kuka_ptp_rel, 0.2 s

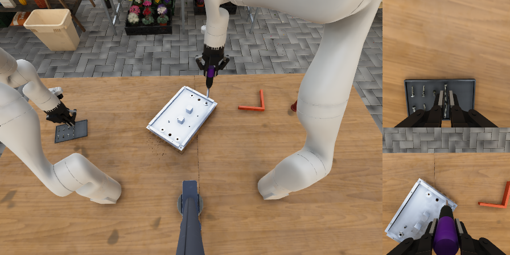R joints 25 28 -4 83 2 68 -29, 494 -98 235, 0 1 -100, 0 -100 -1, 31. L joints -36 35 1 116 -1 29 24, 377 564 45, 0 0 -100, 23 -97 0, 8. Camera -94 -2 808, 49 -1 -87, -2 -100 0

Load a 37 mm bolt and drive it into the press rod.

R: PTP_REL {A1 0.00, A2 0.25, A3 0.01, A4 0.49, A5 0.02, A6 -0.73, A7 -0.01}
R: GRIP(0.5)
L: GRIP(9.0)
